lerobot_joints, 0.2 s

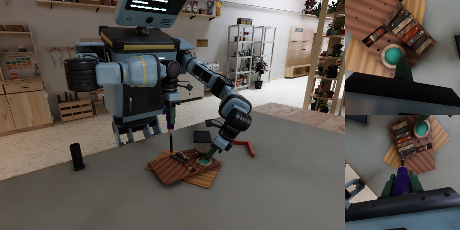R joints 107 21 -91 116 -94 89 15, 370 -35 198, 0 0 -100, 98 -18 0, 34. L joints 82 14 -76 56 94 -91 -111, 490 75 44, -46 -27 -85, -50 86 0, 0. Torso joints 457. Base. Camera 1022 -445 472, -80 51 -31, 55 83 -3
{"right_j1.pos": 106.8, "right_j2.pos": 21.0, "right_j3.pos": -91.5, "right_j4.pos": 115.8, "right_j5.pos": -94.2, "right_j6.pos": 89.0, "right_j7.pos": 15.3, "right_grip.pos": 31, "left_j1.pos": 82.3, "left_j2.pos": 14.4, "left_j3.pos": -76.0, "left_j4.pos": 56.1, "left_j5.pos": 94.0, "left_j6.pos": -91.4, "left_j7.pos": -111.4, "left_grip.pos": 0, "t1.pos": 456.7, "forward.pos": 0.0, "left.pos": 0.0, "turn_left.pos": 0.0}

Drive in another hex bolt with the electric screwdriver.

{"right_j1.pos": 106.9, "right_j2.pos": 21.0, "right_j3.pos": -91.3, "right_j4.pos": 115.6, "right_j5.pos": -94.0, "right_j6.pos": 89.1, "right_j7.pos": 15.1, "right_grip.pos": 18, "left_j1.pos": 81.9, "left_j2.pos": 14.2, "left_j3.pos": -76.4, "left_j4.pos": 55.7, "left_j5.pos": 93.6, "left_j6.pos": -90.8, "left_j7.pos": -111.6, "left_grip.pos": 0, "t1.pos": 456.2, "forward.pos": -0.1, "left.pos": -0.1, "turn_left.pos": 0.0}
